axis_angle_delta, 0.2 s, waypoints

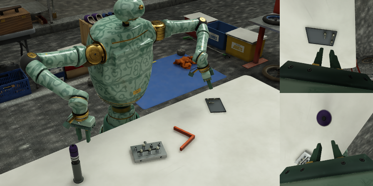R 327 -489 194, 1 0 -100, -90 -44 -1, 32. L 393 386 125, 27 28 -92, -69 72 2, 21. Base. Camera 1303 -1056 1132, -62 58 -54, 69 72 -1

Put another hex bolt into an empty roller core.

right position: 0.0 0.0 0.0
left position: -1.3 1.8 -3.8; rotation: -0.04 -0.21 0.98 5.5
base: 0.0 0.0 0.0
